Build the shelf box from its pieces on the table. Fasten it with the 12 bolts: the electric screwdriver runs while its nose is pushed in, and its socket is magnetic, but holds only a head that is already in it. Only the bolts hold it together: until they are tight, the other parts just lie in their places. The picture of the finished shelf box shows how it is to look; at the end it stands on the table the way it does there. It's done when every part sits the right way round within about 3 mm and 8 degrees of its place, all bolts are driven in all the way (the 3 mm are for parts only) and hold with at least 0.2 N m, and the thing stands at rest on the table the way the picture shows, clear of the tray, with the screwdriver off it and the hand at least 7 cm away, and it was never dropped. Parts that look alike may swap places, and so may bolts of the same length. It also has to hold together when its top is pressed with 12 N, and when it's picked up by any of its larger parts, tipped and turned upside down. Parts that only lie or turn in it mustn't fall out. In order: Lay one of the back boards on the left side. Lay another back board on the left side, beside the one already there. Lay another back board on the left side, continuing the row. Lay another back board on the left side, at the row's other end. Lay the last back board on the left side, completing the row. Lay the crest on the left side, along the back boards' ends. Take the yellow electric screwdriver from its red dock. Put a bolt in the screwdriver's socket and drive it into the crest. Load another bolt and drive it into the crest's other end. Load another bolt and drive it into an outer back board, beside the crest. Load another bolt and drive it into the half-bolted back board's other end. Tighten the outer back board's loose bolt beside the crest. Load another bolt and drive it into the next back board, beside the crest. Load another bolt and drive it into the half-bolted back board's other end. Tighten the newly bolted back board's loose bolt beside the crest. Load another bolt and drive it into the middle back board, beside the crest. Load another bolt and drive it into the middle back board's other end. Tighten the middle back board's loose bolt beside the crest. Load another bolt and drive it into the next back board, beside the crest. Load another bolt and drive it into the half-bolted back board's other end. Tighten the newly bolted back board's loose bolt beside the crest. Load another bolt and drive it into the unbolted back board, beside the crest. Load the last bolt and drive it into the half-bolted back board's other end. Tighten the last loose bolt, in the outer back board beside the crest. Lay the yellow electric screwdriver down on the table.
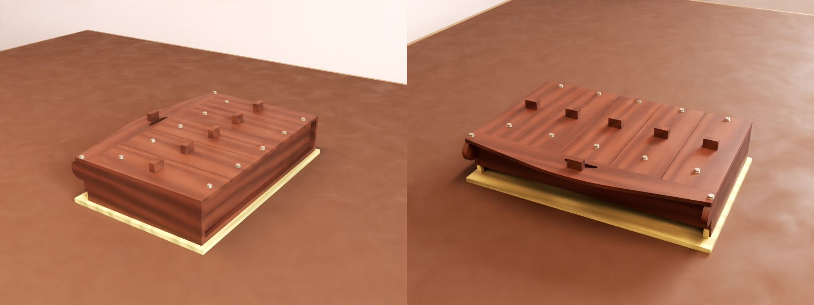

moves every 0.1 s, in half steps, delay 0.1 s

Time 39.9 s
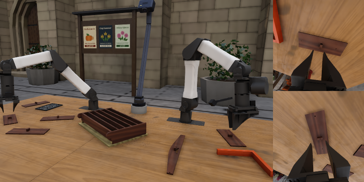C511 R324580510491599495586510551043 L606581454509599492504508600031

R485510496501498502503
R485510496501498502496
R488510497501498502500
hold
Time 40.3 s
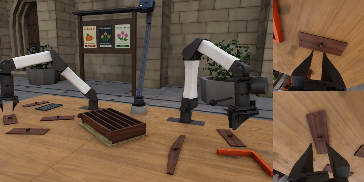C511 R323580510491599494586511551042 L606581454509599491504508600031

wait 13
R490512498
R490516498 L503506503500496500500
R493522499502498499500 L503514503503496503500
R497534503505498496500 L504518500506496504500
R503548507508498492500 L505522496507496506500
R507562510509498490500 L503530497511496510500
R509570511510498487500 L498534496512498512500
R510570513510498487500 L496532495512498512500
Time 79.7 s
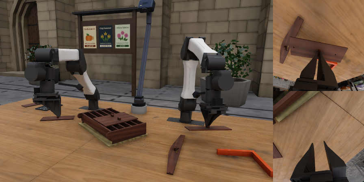C511 R414567453498599489523490403032 L572574443500599487600500504006

R344522527500516504500 L426482491502600495500
R346520537500516504500 L427482493502598495500
R348520543500516504500 L428480495502596495500
R352522550500516504500 L427480497502596495500
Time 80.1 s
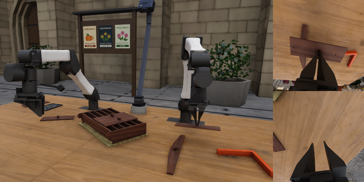C511 R392569458496599490512490401032 L561571442497599488592497460006

R354522555500516504500 L426480500501596493500
R355522563500516504500 L422480501501598493500
R358522573502516504503 L419482505501600493500
R363522580502516504500 L418480508501600493500
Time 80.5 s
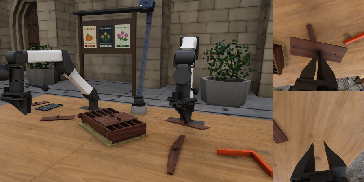C511 R371570468494599491500491400032 L550569442495599489566495425006

R370522583502516504497 L418480512499600494500
R377522589502516504500 L414480514499600492500
R382522593502516504500 L410482513500600491500
R385524601501516502500 L403484508500600489500
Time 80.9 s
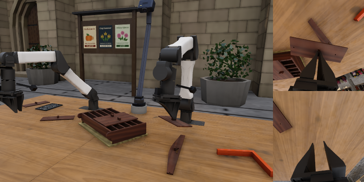C511 R353571481492599492489492401031 L538567444493599490527493404006

R388526608501516502500 L398486501499600487500
R391526615501516502500 L392490497498598486500
R396524622502516504500 L385494498497598484500
R405522627501516502500 L379496503497598484500
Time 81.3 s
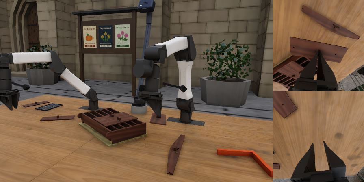C511 R338573497491599494478492403031 L522565446492599493483492402006

R412524633503516501500 L374500512497598484500
R420528636503516501500 L376506522498594486500
R426528640503516501500 L382510530501586487500
R433528641503516501500 L401520533503572488500
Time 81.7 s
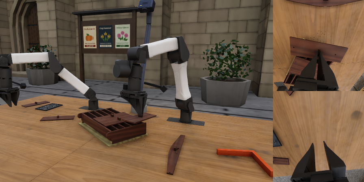C511 R326574517489599496467493406031 L503565448494600495443492419006

R439526645503516501500 L421528535508554488500
R450530649502516499500 L447536528510538489500
R456530655502516499500 L470538522512522488500
R464528658502516499500 L482534514
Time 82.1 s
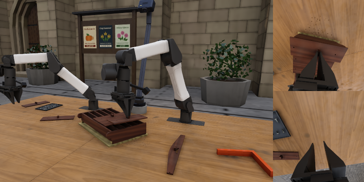C511 R318575538489599498457494410031 L492569452498600498424497436006

R471528659502516499500 L490526511509508492500
R480530659502516499500 L491516508
R489534660503516497500
R497534657501516497500
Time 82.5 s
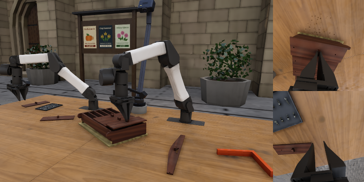C511 R314576562488599501447494416031 L491572453501600501422502437006

R504534653501516497503
R510536642501514497500
R512536628501512497496
R513546599502508495500
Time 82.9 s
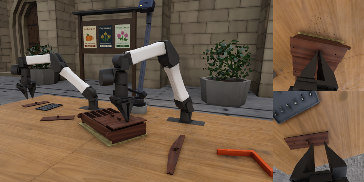C511 R315578584488599503438495422034 L491572453502600502422502438006

R511558570500504491500 L489504505
R508568542500500489500
R504570524499498487500
R501562513
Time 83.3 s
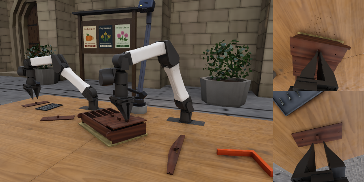C511 R317582595491600503434497425030 L491572453502600501422502438006

R500550509500498491500
R499536507
hold
hold
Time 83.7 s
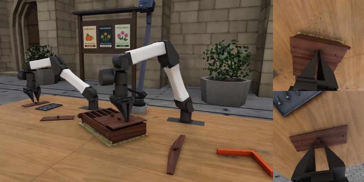C511 R318587595495600503434499425030 L491572453502600501422502438006

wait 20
L492506506
R497512499500496500500 L496512502503502497500
R499504492 L502518499502500495500
R496490486500496504500 L502524499503498492500
R495476485499498507500 L502526499
R497472484 L500526504
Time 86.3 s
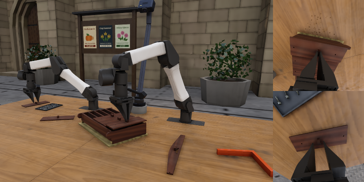C511 R317587595495600502434498425030 L491573453502600501422502438006

R495468485498500510500 L497520508
R492466486 L496514511
L494512511
R489470490
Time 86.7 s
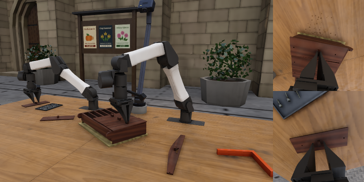C511 R318587594496600501434498425030 L491574453503600502422504437006

hold
hold
hold
hold
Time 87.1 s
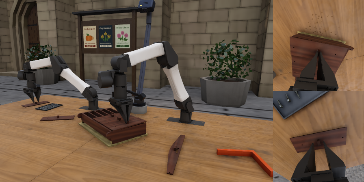C511 R318587593495600501434498425030 L491574454504600502422504437006

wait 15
L498512505
hold
hold
L498512505501500497515
R491482495502502505500 L498512505501500497514
R492492497503502503500
R493504499504502500500 L497496503498500501500
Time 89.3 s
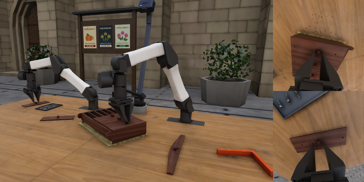C511 R318587593495600501434498425030 L491574454504600502422504437020

R494516501504502498500 L497472503495500509500
R494520501503500497500 L496456502493498514500
R494522501 L497444497494498520504
L503438488493496525500
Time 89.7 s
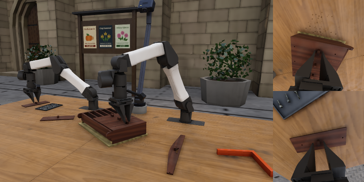C511 R318587594495600502434498425030 L491573454503600502422503437020

L513442475498494529506
L527464457504490529500
L548488435509484526504
L568510420513478525500
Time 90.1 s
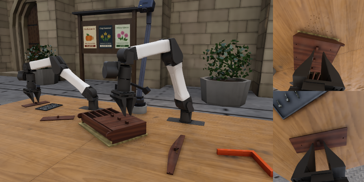C511 R318588594496600502434499425030 L493566451492600500425494434030

L580524413516474526504
L591528414515470528500
L597526418513468529503
L600522425509468531500
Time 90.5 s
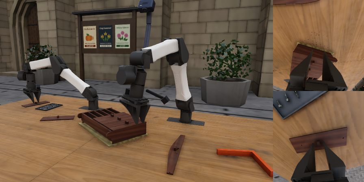C511 R318588594496600502434499425030 L507571438484599506438495422037

L599518432506470533503
L599518441504470533500
L599520448503472531500
L590532461505474526500
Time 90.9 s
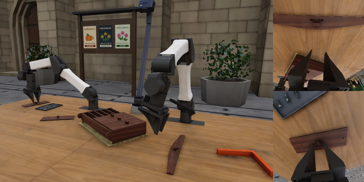C511 R318588594496600502434499425030 L524576428473596508454494411040

L576548473511478519500
L552558488515486513500
L529564501517494510504
L510568509518498505500
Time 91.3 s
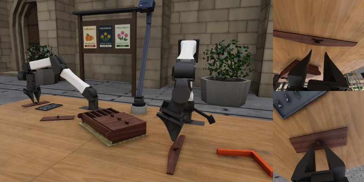C511 R318588594496600502434499425030 L537581423465594507467495406040

L502566514519502503500
L497552514514502503500
L498538510510502502504
L498530505508502503504
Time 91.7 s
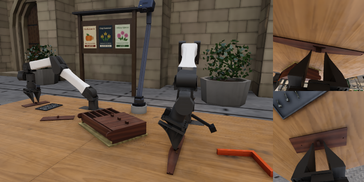C511 R318588594496600502434499425030 L538588425465593514468502405044

hold
hold
L500518504
L500516504503500503500
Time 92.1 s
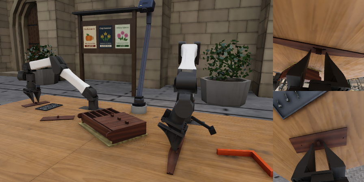C511 R318588594496600502434499425030 L538589425465593515467503406044

L499514503503500503503
hold
L500514504503500503495
hold
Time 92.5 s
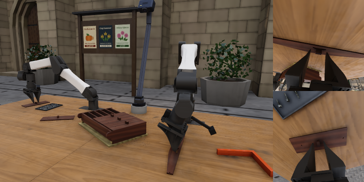C511 R318588594496600502434499425030 L538589425465593515467503406046

hold
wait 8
R495516498501500497470
hold
hold
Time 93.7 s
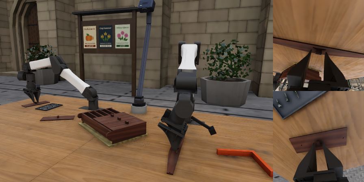C511 R318588594496600502434499425011 L538589425465593515467503406042

hold
L499510503
L499500498498500501500
R493500499503500501500 L498494496
R489468500506500508500
R487446499506500515500
R488434497507498516500
R490422487509492520500
R492406466509484525500
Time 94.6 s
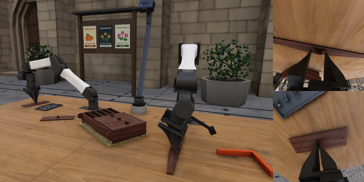C511 R318586594494600502435498424006 L538589425465593515467503406042

R501402436509476525500
R508408405508466523500
R519418380504458520500
R532430368504454518500
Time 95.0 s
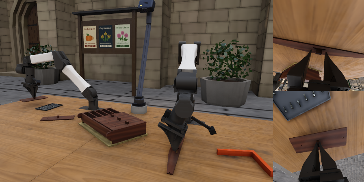C511 R319575585486599504442495419006 L538589425465593515467503406042

R544440367503452516500
R555448376500454515500
R562452383500456515500
R572458390498456516500
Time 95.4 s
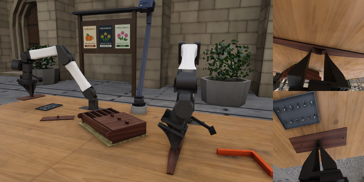C511 R327569566482598501461494408006 L538589425465593515467503406042

R580464393498454516500
R590470397498454516500
R594478402497452514500
R593484409499452512500
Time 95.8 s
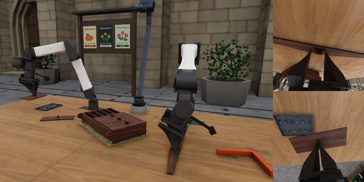C511 R340565550480598497481493402006 L538589425465593515467503406042

R590492410498450510500
R585496404499444507500
R582500392500438504500
R576500379503430501500
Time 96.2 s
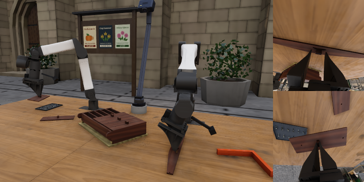C511 R354565537480598493504494400006 L538589425465593515467503406042

R575500373502428499500
R576500375504428498500
R582498383504428498500
R589498389504428498500
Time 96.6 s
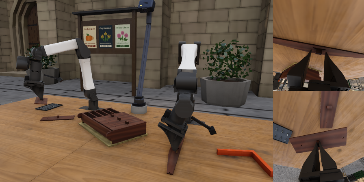C511 R366565519483598488538495408006 L538589425465593515467503406042

R598498394505426498500
R606498399505424498500
R616498406507424497500
R624498415507424497500
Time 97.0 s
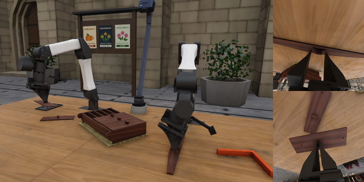C511 R380565503488598484567496426006 L538589425465593515467503406042

R631498425508424499500
R634498437506426499500
R636498447506426499500
R637500455506426499500
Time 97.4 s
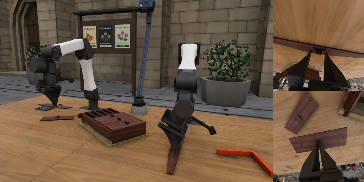C511 R400565491494598483589497455006 L538589425465593515467503406042

R642500464507426501500
R647502472507424501500
R650502482507424501500
R647500492507426501500
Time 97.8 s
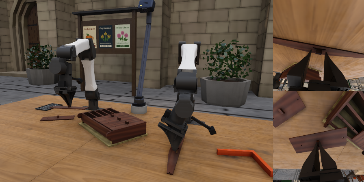C511 R421565485500599483599498489006 L538589425465593515467503406042

R643498503508428503500
R644498515508428503500
R642500525508428503500
R635506535508430503500
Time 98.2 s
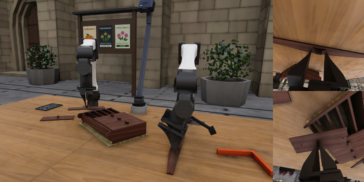C511 R444565485505599486597499523006 L538589425465593515467503406042

R619512537511438504500
R591520534513452505500
R561526525515466504500
R535530515516480506500
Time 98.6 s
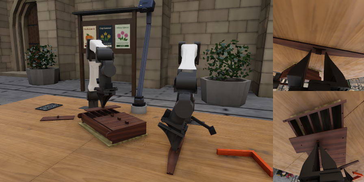C511 R461567491507599491586499550006 L538589425465593515467503406042

R515530509515488504500
R506524504512492503500
hold
R504508498
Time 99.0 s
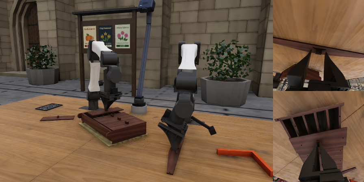C511 R464572492504600497584498555006 L538589425465593515467503406042

R504504498504496500500
hold
R504502498
hold
hold
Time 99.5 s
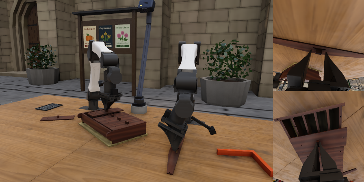C511 R464572492504600498583498555006 L538589425465593515467503406042

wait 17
R502504499504498500500
R500510500505500502500
R498516501506500504500
R498520501
R497520499506502504500
R498518495503504503500
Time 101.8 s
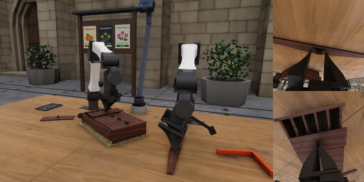C511 R464573492503600499583498555006 L538589425465593515467503406042

R497516493503506501500
R498512490501506502500
hold
hold
